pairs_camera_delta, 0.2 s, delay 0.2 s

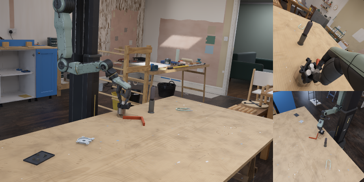R -86 65 1975, -6 97 22, 99 9 -14, 5, tips 19 38 149, 21 72 150, 8 54 75, -14 52 67. Base. Camera 615, 7 -97 -22

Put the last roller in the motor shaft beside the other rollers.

position x=-1 y=+3 z=+0 grip=-5 thumb thumb_x=+2 thumb_y=+15 thumb_z=-4 index index_x=+3 index_y=-15 index_z=-6 middle middle_x=+0 middle_y=+0 middle_z=+0 ring ring_x=+0 ring_y=+0 ring_z=+0 | base forward=+0 left=+0 turn_left=+0.0
